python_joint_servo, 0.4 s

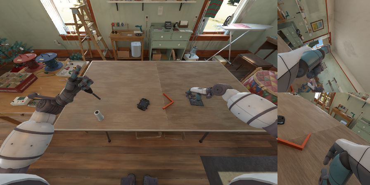R joints 34 63 -30 92 79 -48 -13, 641 -456 818, -9 11 -99, 91 41 -4, 3, tips 24 41 134, 27 75 136, 8 54 93. L joints 3 40 11 120 143 -51 13, 475 239 1173, -24 -92 30, -97 22 -10, 0, tips 86 -116 98, 31 -52 97, 7 -51 93. Torso joints 523. Base. Head 0 50. Camera 160 0 1493, 64 0 -77, 0 -100 0
right.servo_j([0.589, 1.105, -0.529, 1.614, 1.373, -0.841, -0.225])
right.gripper.move(0.003)
right.move_thumb(0.024, 0.041, 0.134)
right.move_index(0.027, 0.075, 0.136)
right.move_middle(0.008, 0.054, 0.093)
left.servo_j([0.052, 0.706, 0.196, 2.102, 2.500, -0.893, 0.234])
left.gripper.move(0.000)
left.move_thumb(0.086, -0.116, 0.098)
left.move_index(0.031, -0.052, 0.097)
left.move_middle(0.007, -0.051, 0.093)
torso.move(0.523)
base.move(0.000, 0.000, 0.000)
head.move(0.000, 0.874)

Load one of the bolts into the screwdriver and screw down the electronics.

right.servo_j([0.666, 1.074, -0.481, 1.321, 1.684, -1.048, -0.768])
right.move_index(0.026, 0.075, 0.136)
left.servo_j([0.154, 0.457, 0.173, 2.122, 2.517, -0.869, 0.204])
left.move_thumb(0.083, -0.118, 0.098)
left.move_index(0.031, -0.051, 0.092)
left.move_middle(0.007, -0.051, 0.088)
head.move(0.002, 0.876)
